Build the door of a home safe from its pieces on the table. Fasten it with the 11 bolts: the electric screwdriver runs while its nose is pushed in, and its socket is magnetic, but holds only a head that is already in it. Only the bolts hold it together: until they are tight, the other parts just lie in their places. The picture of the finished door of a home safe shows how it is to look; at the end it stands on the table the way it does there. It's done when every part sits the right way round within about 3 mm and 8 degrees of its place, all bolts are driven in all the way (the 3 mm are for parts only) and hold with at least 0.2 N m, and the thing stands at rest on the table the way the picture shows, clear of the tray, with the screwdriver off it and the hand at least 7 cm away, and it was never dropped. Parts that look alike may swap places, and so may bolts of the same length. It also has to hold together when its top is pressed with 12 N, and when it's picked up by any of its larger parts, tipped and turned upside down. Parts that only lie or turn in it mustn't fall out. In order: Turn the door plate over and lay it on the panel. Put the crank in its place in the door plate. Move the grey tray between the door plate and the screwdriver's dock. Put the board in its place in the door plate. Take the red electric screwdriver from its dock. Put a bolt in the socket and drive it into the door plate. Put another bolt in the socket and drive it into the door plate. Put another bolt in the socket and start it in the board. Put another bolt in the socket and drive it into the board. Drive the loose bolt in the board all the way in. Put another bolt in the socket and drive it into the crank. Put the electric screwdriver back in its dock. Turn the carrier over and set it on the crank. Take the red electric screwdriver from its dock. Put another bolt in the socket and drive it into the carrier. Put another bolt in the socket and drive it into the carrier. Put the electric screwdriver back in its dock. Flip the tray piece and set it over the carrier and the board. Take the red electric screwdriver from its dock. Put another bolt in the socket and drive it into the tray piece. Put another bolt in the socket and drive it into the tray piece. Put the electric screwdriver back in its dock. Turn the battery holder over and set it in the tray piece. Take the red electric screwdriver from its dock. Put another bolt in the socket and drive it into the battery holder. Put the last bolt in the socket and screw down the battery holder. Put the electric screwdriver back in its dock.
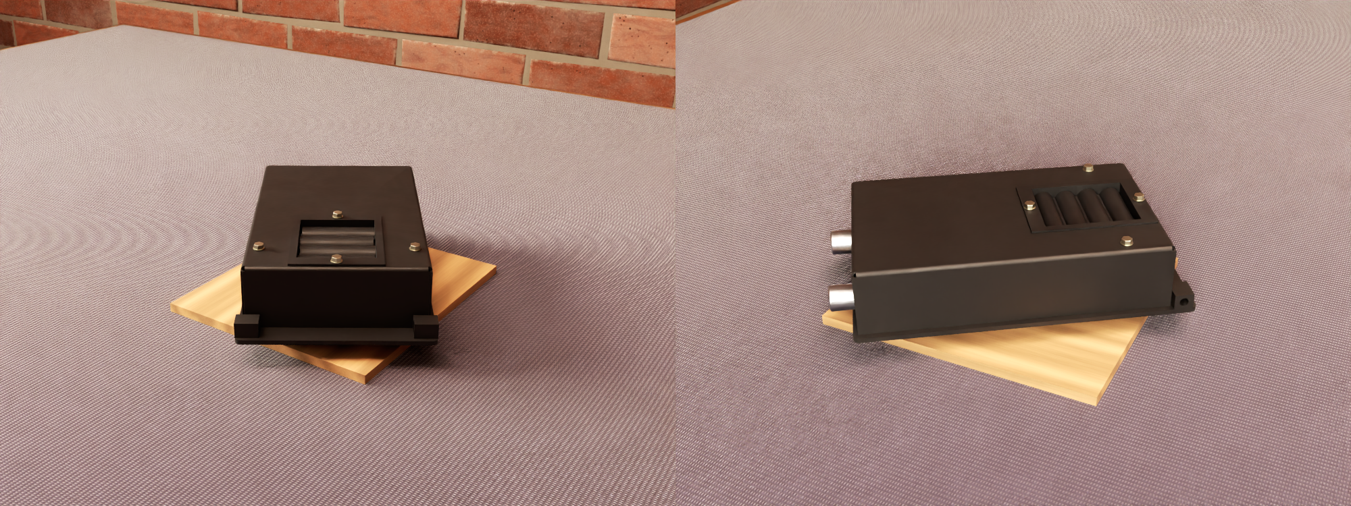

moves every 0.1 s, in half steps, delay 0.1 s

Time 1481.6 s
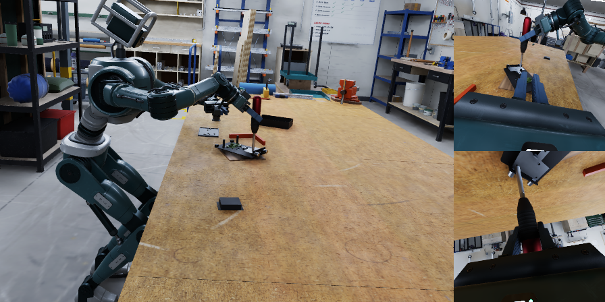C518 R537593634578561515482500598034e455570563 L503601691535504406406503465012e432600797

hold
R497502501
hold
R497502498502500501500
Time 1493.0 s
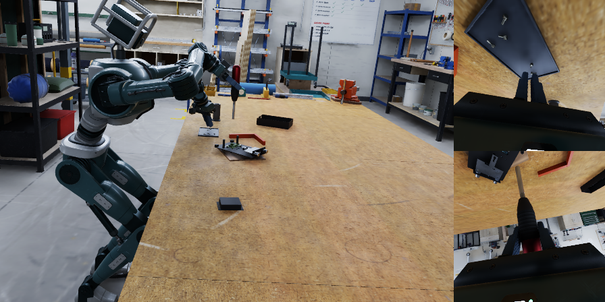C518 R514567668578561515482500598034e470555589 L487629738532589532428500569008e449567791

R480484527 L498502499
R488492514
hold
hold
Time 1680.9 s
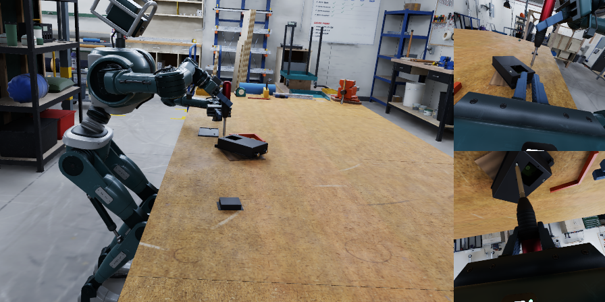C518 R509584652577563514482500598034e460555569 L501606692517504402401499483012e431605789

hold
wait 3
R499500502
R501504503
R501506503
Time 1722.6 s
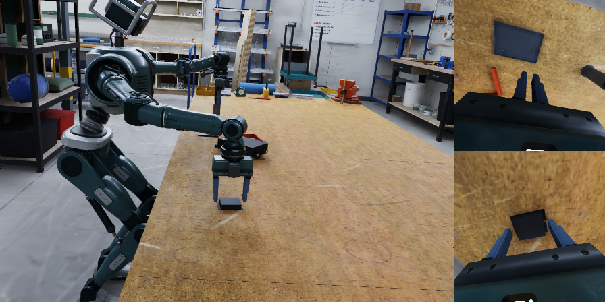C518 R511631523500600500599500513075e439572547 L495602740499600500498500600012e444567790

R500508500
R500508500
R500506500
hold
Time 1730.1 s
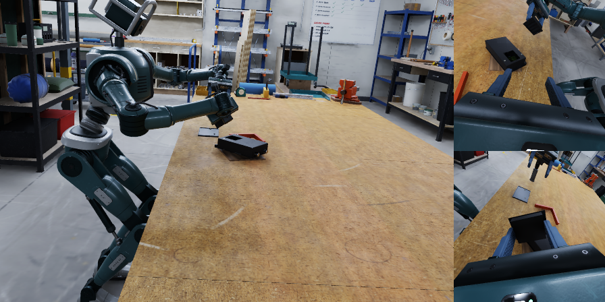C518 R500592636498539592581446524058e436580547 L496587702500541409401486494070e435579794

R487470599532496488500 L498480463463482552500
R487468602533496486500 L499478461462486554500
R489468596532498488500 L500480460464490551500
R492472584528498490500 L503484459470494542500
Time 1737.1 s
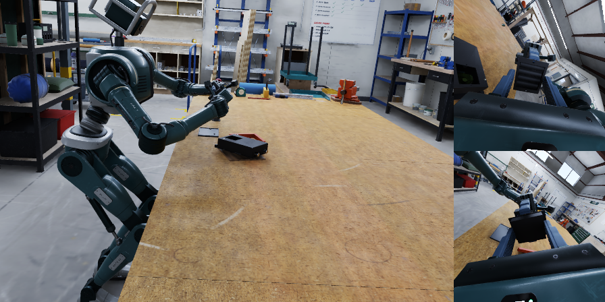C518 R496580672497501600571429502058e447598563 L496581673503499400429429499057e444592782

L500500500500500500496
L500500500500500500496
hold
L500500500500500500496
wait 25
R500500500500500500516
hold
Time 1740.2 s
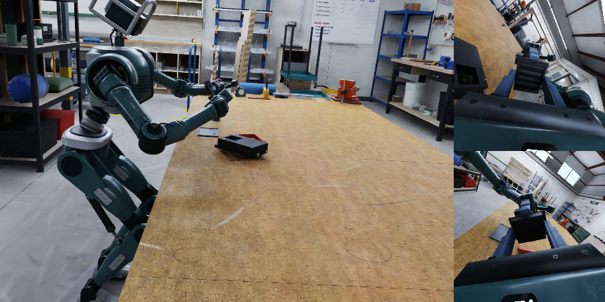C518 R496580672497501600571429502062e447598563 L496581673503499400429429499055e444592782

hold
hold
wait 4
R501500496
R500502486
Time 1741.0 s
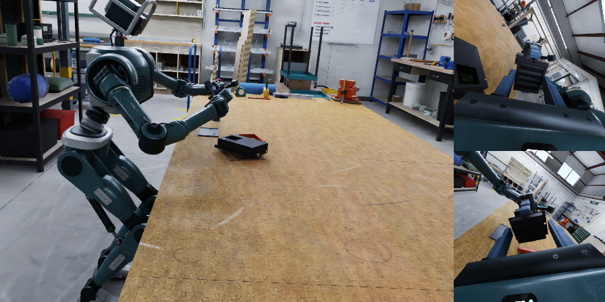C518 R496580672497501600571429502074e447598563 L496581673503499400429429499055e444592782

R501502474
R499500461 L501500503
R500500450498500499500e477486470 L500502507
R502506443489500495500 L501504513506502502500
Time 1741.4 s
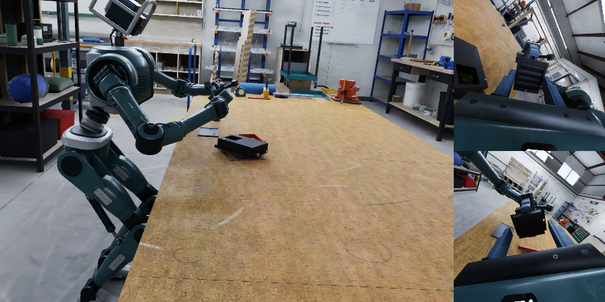C518 R496581665498501600571429502074e443597559 L496581673503499400429429499055e444592783

R502512439477498487500 L503506517512502503500
R502522439464496481500 L508514510524504504500
R502530439453494476500 L513522499536506507500e533440498
R502534436444492472500 L519532482550510512500
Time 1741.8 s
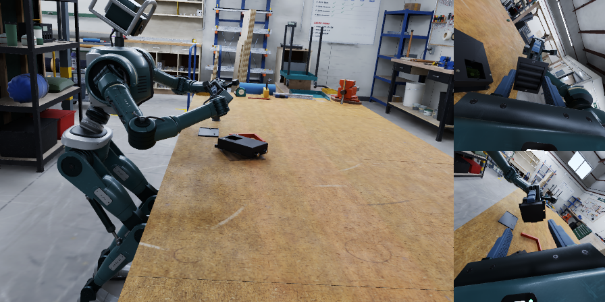C518 R497583653497517599564424515074e440590553 L497582675501509400431428493055e445587784

R503534430438488471500 L523540469563510513500
R504534426435484471500 L525544466570508513500
R505534424434480473500 L528542468572506512500
R503532423435478476500 L529540471570504510500
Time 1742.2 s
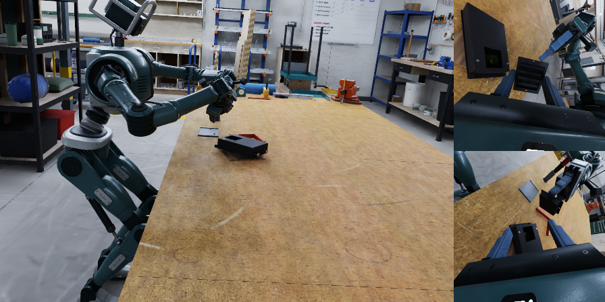C518 R497591638497559581544428553074e441579549 L502591670491550414436431467055e459570775

R503530423434476480500 L528536473567502508500
R500528421435472483500 L527536474567502508500
R500528421435470486500 L528534476569502508500
R499526425440470489500 L527532474566502505500
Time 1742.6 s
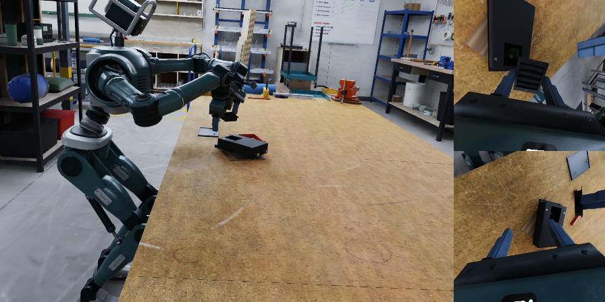C518 R498598621498590543521458589074e445572550 L508599664484585450439451437055e472554751

R500520435447474493500e514478507 L524530478558502503500
R499512451461482498500 L518530483545502501500e497494378
R499504468475488498500 L511532488531502501500
R500502486488492499500 L506530492517500499505
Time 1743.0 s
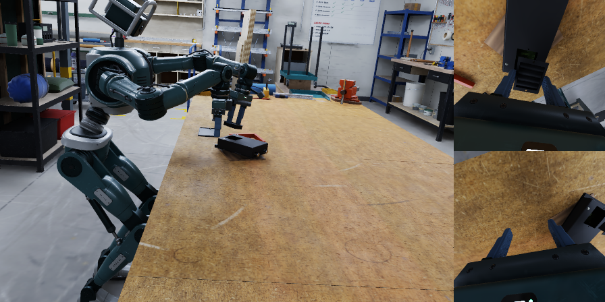C518 R498602606499600505502495600074e447568552 L513606659480598491440481422055e475549721

L502528497507500500500
R501500503500500500500 L501522498
R499500502 L500516500
L500508500
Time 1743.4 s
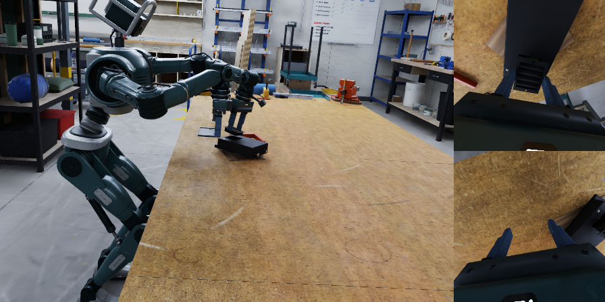C518 R498602604499600500498500600074e448567552 L514612658480598499440487421054e474552713

R500500500
hold
hold
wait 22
L499504502500504500500
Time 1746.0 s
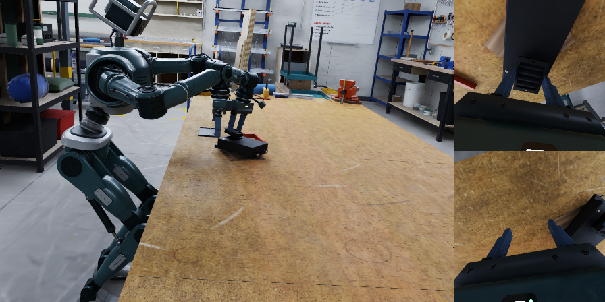C518 R498602605500600500498500600074e448567552 L514613658480598499440487421054e474553713

L498508503
L499508502
L500506500
L500506500
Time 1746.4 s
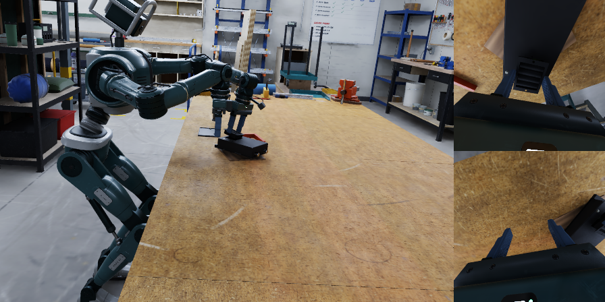C518 R498602605500600500498500600074e448567552 L514614658480598499438487422054e474553714

L500506500
hold
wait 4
L500500500
L503500499
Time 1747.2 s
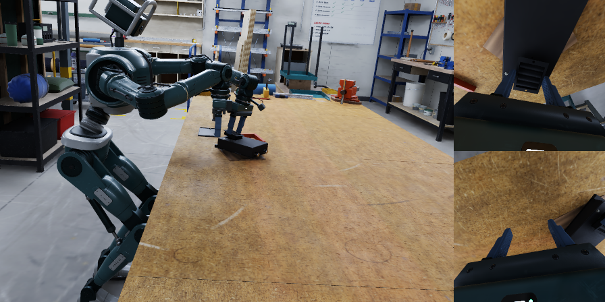C518 R498602605500600500498500600074e448567552 L514615658480598499438487422054e474554714

L504500501
L504500501
L504500501
L506500502
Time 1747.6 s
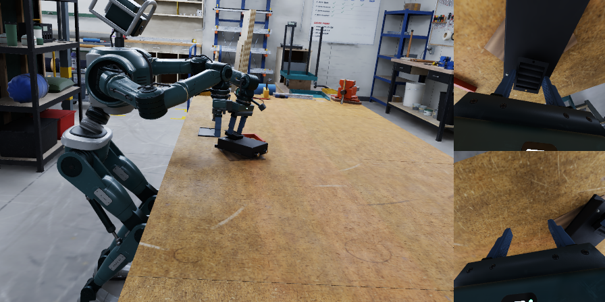C518 R498602605500600500498500600074e448567552 L515615658480598499438487422054e474554713

hold
L504500501
hold
L504502501500500493500
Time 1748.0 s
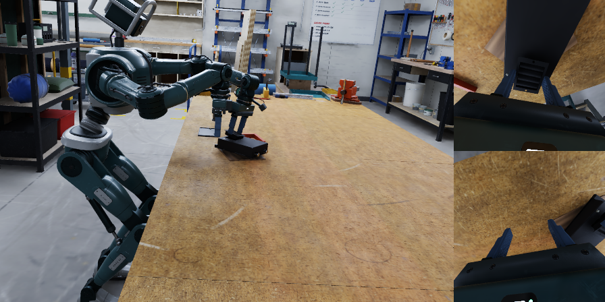C518 R498602605500600500498500600074e448567552 L515615659479598499438487422054e474555712

L504504501501502488500
L504506501500500486500
L504506501501500484500
L504506501499500483500
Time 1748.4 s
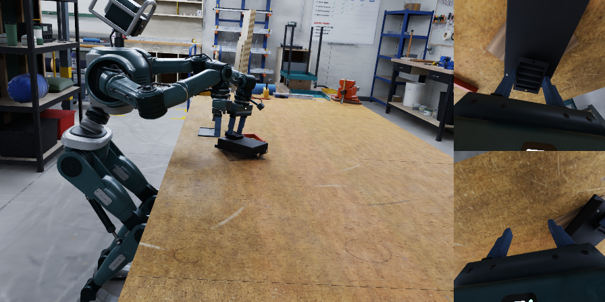C518 R498602605500600500498500600074e448567552 L514616659488599500437493423055e475552716

L504506501498500484500
L504506501500500486500
L504506501498500484500
L504504501497500486500
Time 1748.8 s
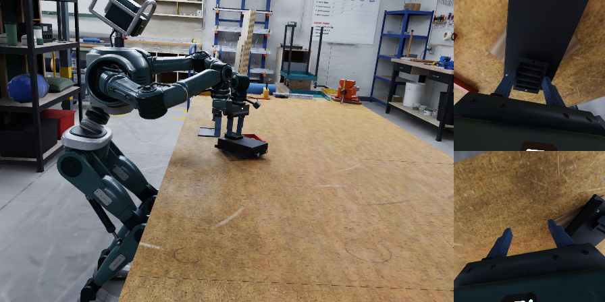C518 R498602605500600500498500600074e448567552 L514617659497600500437498422055e475550719

L504504501495500489500
L504506501
L503506499501500498500
L503508499503500502500
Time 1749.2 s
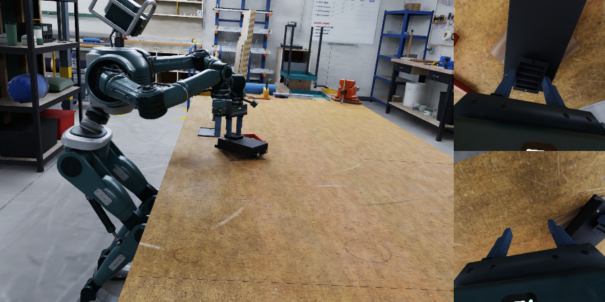C518 R498602605500600500498500600074e448567552 L514617659502600498437500422054e475549723

L500510500504500505500
hold
hold
hold
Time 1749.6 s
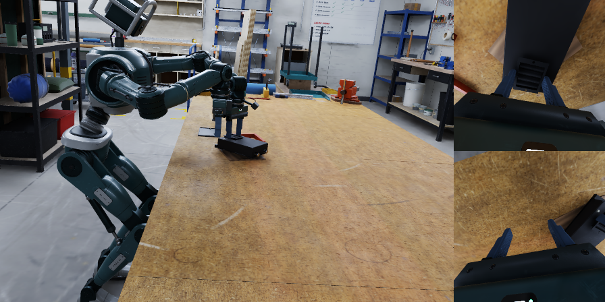C518 R498602604499600500498500600074e448567552 L514619659500600500437500422054e475550721

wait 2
L501500498
L501504498
L501506498
L501506498
L501506498
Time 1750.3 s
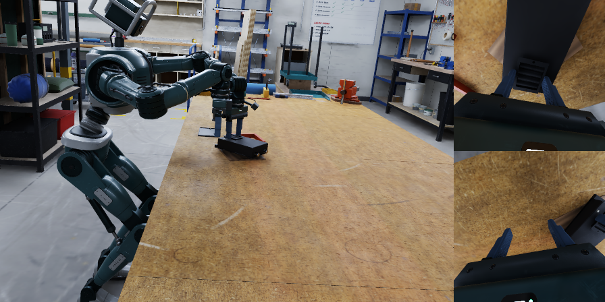C518 R498602605500600500498500600074e448567552 L514619659500600500437500422054e475550721

L502506501
L500500500500500500500
hold
hold
hold
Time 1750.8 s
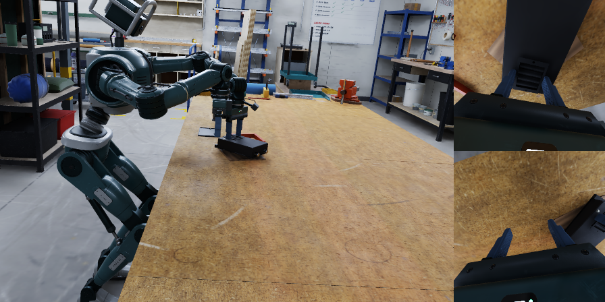C518 R498602605500600500498500600074e448567552 L514620659500600500437500422054e475550721

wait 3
L503500499500502500516
hold
L500500500
hold
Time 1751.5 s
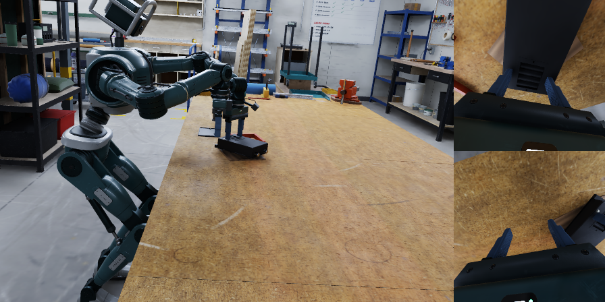C518 R498602604500600500498500600074e448567552 L514620658500600500436500423070e475550721

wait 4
L500498500
L500490500
L500478500
L500460500
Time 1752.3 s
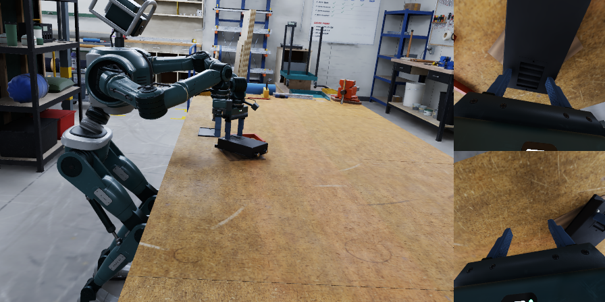C518 R498602605500600500498500600074e448567552 L514619658500600500436500423070e475550721

L502452501
L502460501
L500474500
hold
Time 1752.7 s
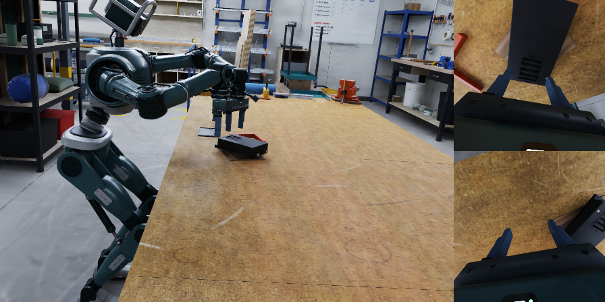C518 R498602605500600500498500600074e448567552 L514610659500600500436500423070e474546721

L500498500
L500500500
hold
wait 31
R504498505501500498500 L499500504498504499500
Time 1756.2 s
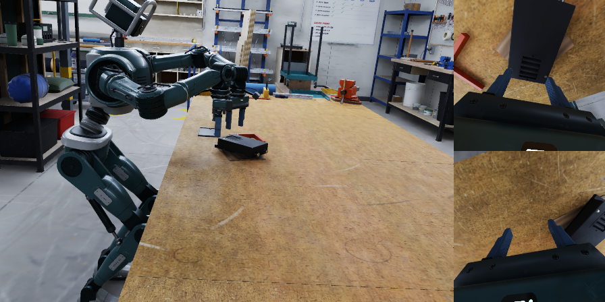C518 R498602605500600500498500600074e448567552 L514608659500600500436500423070e474545721

R508494513501500496500 L497498512498510499500
R517488528501498491496 L493496529500524500500
R527484547503496485500 L489496546500542500500
R538476566503496478500 L485494562500556500500
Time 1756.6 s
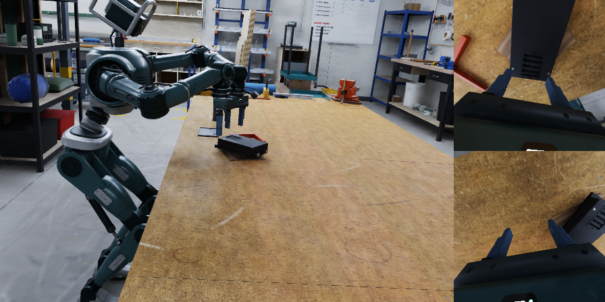C518 R500601609504600501497499600070e451567555 L513608663500600500427500432070e474544728

R548468583504494472500 L483492573500564500500
R553466590507494468500 L481494579500568500500
R552468588504494469500 L483496580502570501500
R551468586503494471500 L483496580501570503500
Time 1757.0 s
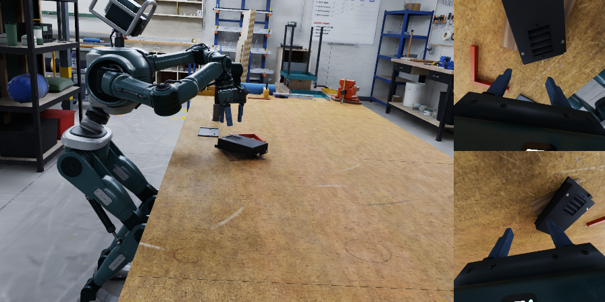C518 R510595624522597504493497600070e459566562 L510607677501600499405501468070e472543742

R549468585506496470500 L480496580499568502500
R547468584504496469500 L479494582500570500500e471498577
R547466581503494471500 L482492584502574501500
R547466581503494471500 L484492585502574501500
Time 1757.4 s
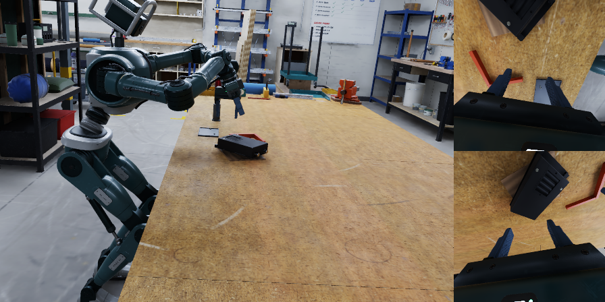C518 R522587646546589508488497599070e469562577 L505605697500600499404501528070e465544763

R548466580504496469500 L482494582500572500500
R548466583504496469500 L482494582500570500500
R551462586502494468500 L483492583502570501500
R546464583501494469500 L484492585502570501500
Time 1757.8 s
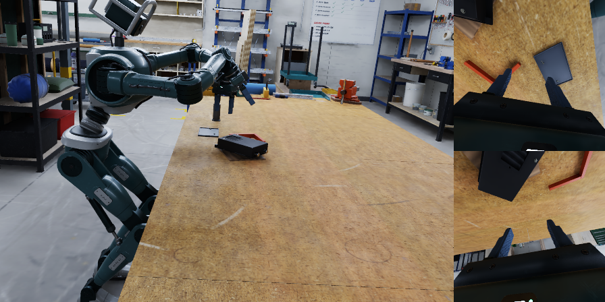C518 R531580661562578511485497599070e473560587 L502604713500600499428501569070e458546775

R536472569501496474500 L482494582500570500500
R528478552502498479500 L481494576502568501500e449506548
R520484535502498487500 L482494570502562501500
R511492517503500492500 L488494554500548500500
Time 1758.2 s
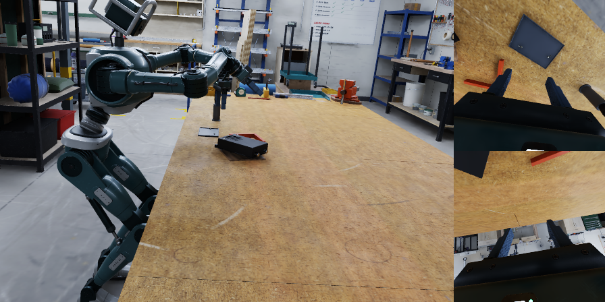C518 R540573678576564514482500598070e477558601 L497602733500600500477500597070e444548789

R504498508501500496500 L491496535500532500500
L496498517502518501500
L498500506
hold
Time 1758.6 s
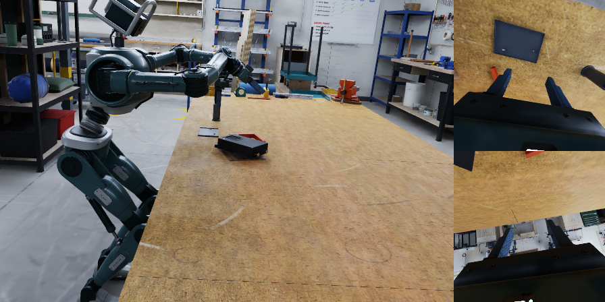C518 R541573680577562514481501598070e477557601 L496602740500600500498500600070e441549791

R498500499
hold
hold
B500500501
B500500511
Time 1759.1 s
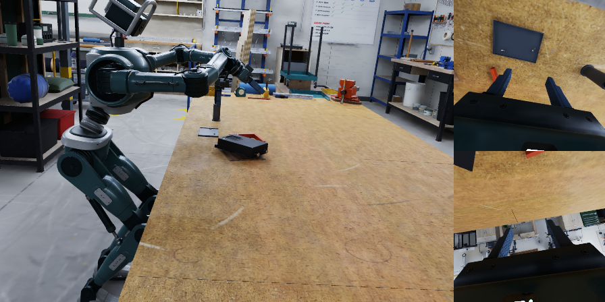C518 R541573679577562515481500598070e477558601 L496602740500600500498500600070e441549791

B500501528
B500502543
B500502548
B500501542
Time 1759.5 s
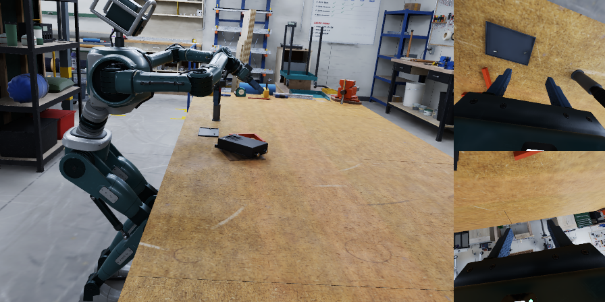C518 R540573691576562520474500597070e482558608 L490602748500600500491500600070e432549795

B500500526
B500500513
B500501517
B500501533
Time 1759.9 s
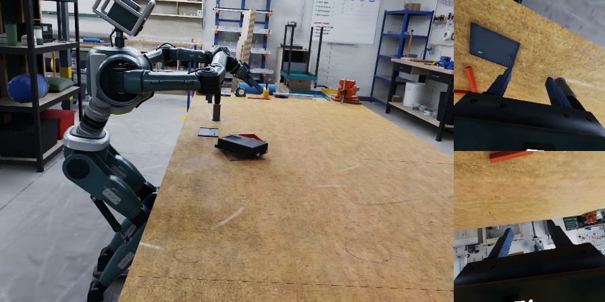C518 R537573705574562527465501594070e487557618 L483602758500600500482500598070e420549799

B500501546
B501501547
B501501537
L501500498 B500501520
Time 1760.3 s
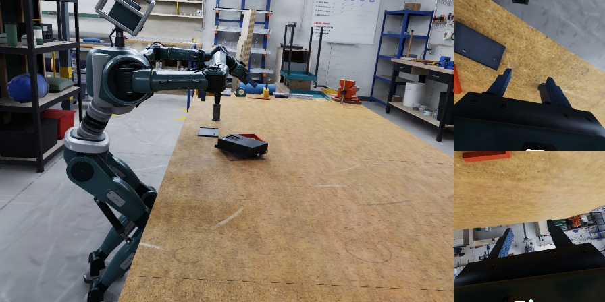C518 R531573726570562537453501588070e494558633 L470602770500600500469500595070e402549803

B500501513
B500501524
B500501540
B500501548
